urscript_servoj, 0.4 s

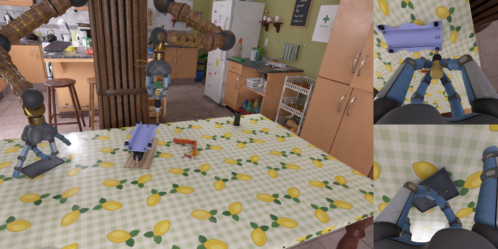R joints 78 60 -116 94 56 -70 -19, 547 -443 787, 0 0 -100, 66 75 0, 0, tips 0 -8 162, 135 0 166, 0 8 162, -136 0 166. L joints 46 67 -103 130 62 -94 103, 479 94 1027, 4 -1 -100, -95 -30 -3, 24, tips 0 27 177, 22 -1 178, 0 -17 177, -20 -1 178. Torso joints 498. Base. Camera 1577 -231 1394, -83 37 -42, 38 92 6
servoj([1.3570, 1.0445, -2.0263, 1.6451, 0.9692, -1.2155, -0.3294]) # right
rq_move(255) # right
set_thumb([0.000, -0.008, 0.162]) # right
set_index([0.135, 0.000, 0.166]) # right
set_middle([0.000, 0.008, 0.162]) # right
set_ring([-0.136, 0.000, 0.166]) # right
servoj([0.7975, 1.1755, -1.7991, 2.2613, 1.0885, -1.6434, 1.7932]) # left
rq_move(224) # left
set_thumb([0.000, 0.027, 0.177]) # left
set_index([0.022, -0.001, 0.178]) # left
set_middle([0.000, -0.017, 0.177]) # left
set_ring([-0.020, -0.001, 0.178]) # left
set_torso([0.498])
set_base([0.000, 0.000, 0.0000])

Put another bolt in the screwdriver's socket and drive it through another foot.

set_thumb([0.000, -0.007, 0.161]) # right
set_index([0.135, 0.000, 0.165]) # right
set_middle([0.000, 0.007, 0.161]) # right
set_ring([-0.135, 0.000, 0.166]) # right
servoj([0.7981, 1.1734, -1.8036, 2.2582, 1.0847, -1.6404, 1.7916]) # left
rq_move(244) # left
set_thumb([-0.003, -0.008, 0.153]) # left
set_index([-0.015, 0.010, 0.150]) # left
set_middle([-0.001, 0.006, 0.163]) # left
set_ring([0.016, 0.010, 0.151]) # left
set_base([0.000, 0.000, 0.0004])
